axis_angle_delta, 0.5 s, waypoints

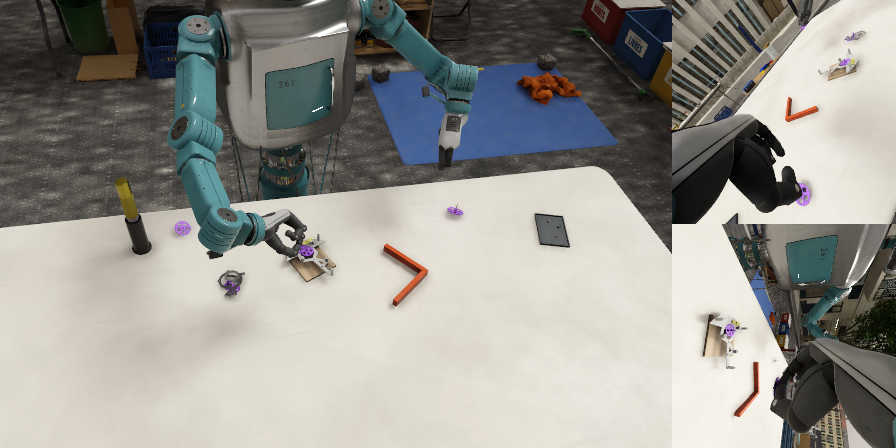R 629 -206 946, 40 56 -73, -73 68 11, 0, tips 18 39 106, 20 52 108, 7 44 67. L 483 254 912, 0 0 -100, -82 58 0, 9, tips 18 -30 106, 18 -65 108, 6 -43 74. Base. Camera 1375 -533 1876, -61 33 -72, 44 90 4

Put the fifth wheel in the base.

right position: 0.0 -0.1 0.0; rotation: 0.99 -0.14 -0.01 0.1; thumb: 0.0 0.3 -0.1; index: 0.0 -0.3 -0.2; middle: 0.0 0.0 0.0
left position: 0.0 -0.1 0.0; rotation: 0.51 -0.77 -0.37 0.1; gripper: 0.9; thumb: 0.0 0.0 0.0; index: 0.0 0.0 -0.1; middle: 0.0 0.0 0.0
base: 0.0 -0.1 0.0
